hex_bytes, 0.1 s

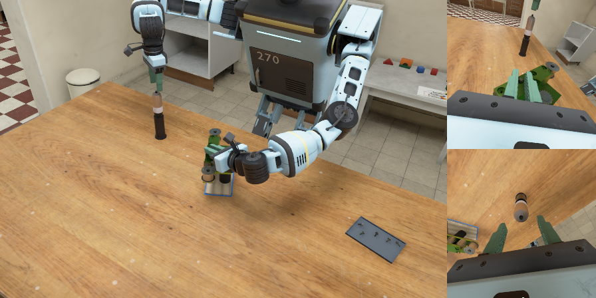R -232 623 1186, 0 100 0, -48 -1 88, 59. L -23 705 906, -62 27 74, 76 0 64, 13. Base. Camera 861, 2 61 79, 100 -3 0

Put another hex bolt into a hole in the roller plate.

80080080080080080075B800800800800800800E10800800800
